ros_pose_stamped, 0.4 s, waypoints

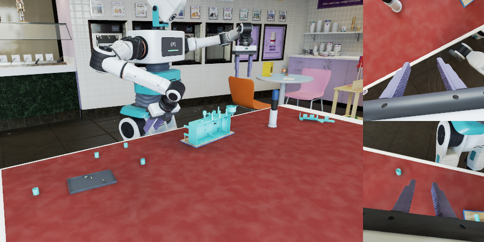R 270 -369 93, -65 22 -72, 32 95 0, 40. L 450 280 260, 0 0 -100, -69 -72 0, 66. Base. Camera 960 -1222 462, -51 81 -30, 85 53 -1
right_pose: {position: {x: 0.2705, y: -0.3694, z: 0.0928}, orientation: {x: -0.151, y: -0.916, z: -0.059, w: 0.367}}
right_gripper: {position: 0.0399}
left_pose: {position: {x: 0.4504, y: 0.2798, z: 0.2604}, orientation: {x: -0.928, y: 0.372, z: -0.002, w: 0.000}}
left_gripper: {position: 0.0656}
base: {forward: 0.0000, left: 0.0000, turn_left: 0.000}

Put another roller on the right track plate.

right_pose: {position: {x: 0.1969, y: -0.4319, z: 0.0451}, orientation: {x: -0.067, y: -0.922, z: -0.027, w: 0.380}}
left_pose: {position: {x: 0.4502, y: 0.2797, z: 0.2590}, orientation: {x: -0.928, y: 0.372, z: -0.002, w: 0.000}}
base: {forward: 0.0000, left: -0.0001, turn_left: 0.000}
